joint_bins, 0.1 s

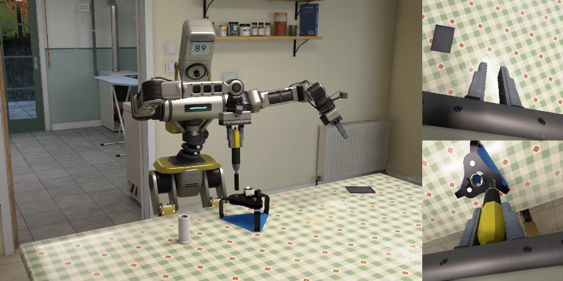R joints 110 7 -91 90 -76 90 -98, 406 47 293, 10 0 -99, 2 -100 0, 29. L joints 133 78 -123 107 -115 98 -91, 423 510 301, 22 54 -81, 92 -39 -1, 19. Torso joints 394. Base. Camera 1985 -624 703, -92 33 -23, 34 94 0

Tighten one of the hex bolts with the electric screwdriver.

127 128 127 129 127 127 129 0 128 128 128 128 128 128 128 43 128 128 128 128
